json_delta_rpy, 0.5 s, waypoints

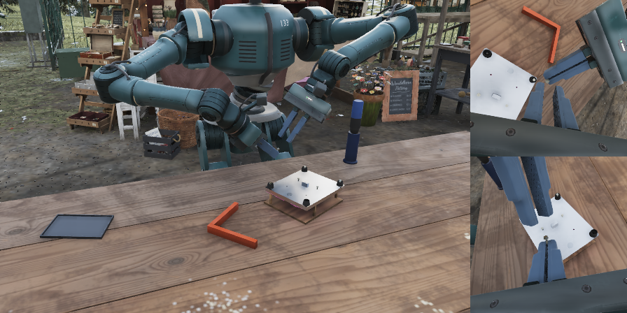R 441 -116 162, 0 74 -67, 100 0 -1, 2. L 440 -77 202, 0 -57 -82, -71 -58 41, 15. Base. Camera 1269 -522 557, -86 31 -41, 34 94 0

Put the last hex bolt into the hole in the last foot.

{"right": {"position": {"x": 0.3, "y": 1.8, "z": 0.5}, "rotation": {"roll": 0.3, "pitch": -0.7, "yaw": 0.4}, "grip": 0.00}, "left": {"position": {"x": 1.2, "y": -14.2, "z": -24.9}, "rotation": {"roll": -2.2, "pitch": -0.5, "yaw": 0.0}}, "base": {"forward": 0.1, "left": -0.1, "turn_left": 0.0}}
